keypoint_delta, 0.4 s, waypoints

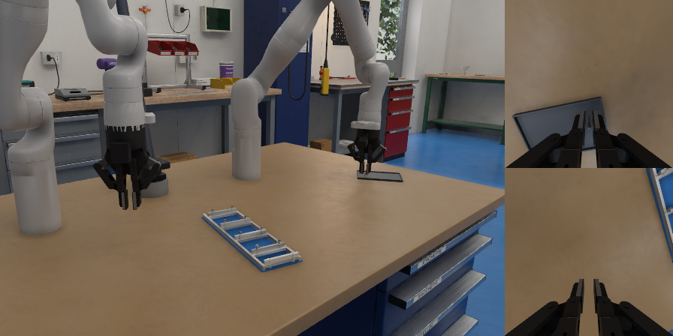R -242 278 795, 0 100 -1, 100 0 4, 14. L 387 367 1379, 0 100 0, -91 0 42, 10. Camera 408, 0 26 96, 100 -1 0

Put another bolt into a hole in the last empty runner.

L503507508
